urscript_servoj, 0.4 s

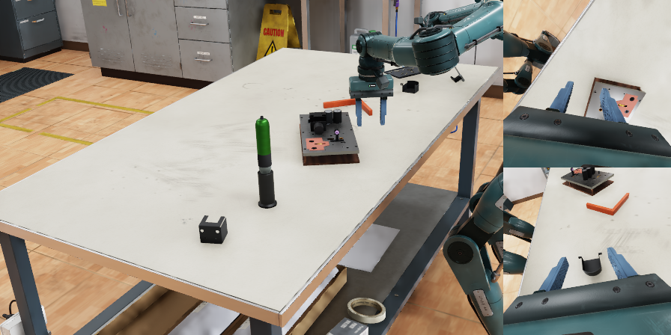R joints 42 56 -54 59 -50 80 -106, 474 -337 94, 5 84 -54, 100 -5 1, 73. L joints 63 74 -78 118 -103 81 -16, 368 328 132, 0 0 -100, 87 49 0, 50. Torso joints 420. Base. Camera -258 1866 776, 50 -76 -42, -85 -53 -7
servoj([0.7277, 0.9837, -0.9393, 1.0270, -0.8660, 1.4002, -1.8419]) # right
rq_move(86) # right
servoj([1.0975, 1.2939, -1.3599, 2.0652, -1.8012, 1.4186, -0.2806]) # left
rq_move(138) # left
set_torso([0.420])
set_base([0.000, 0.000, 0.0000])

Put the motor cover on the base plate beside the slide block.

servoj([0.7284, 0.9822, -0.9397, 1.0266, -0.8673, 1.3989, -1.8415]) # right
servoj([1.0968, 1.2951, -1.3600, 2.0640, -1.8004, 1.4166, -0.2828]) # left
set_base([0.000, -0.030, 0.0006])
